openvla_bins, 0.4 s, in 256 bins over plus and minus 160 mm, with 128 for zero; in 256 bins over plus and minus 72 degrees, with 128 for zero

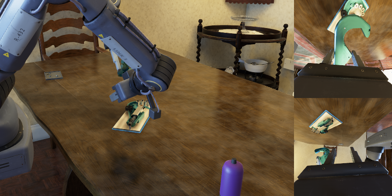R -75 -11 977, -46 21 86, -79 35 -51, 46. L -64 -112 1118, 29 95 -14, 93 -24 29, 56. Base. Camera 511, 1 -93 -37

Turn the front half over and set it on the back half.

108 161 96 85 133 93 106 136 180 151 162 134 148 107 128 128 128
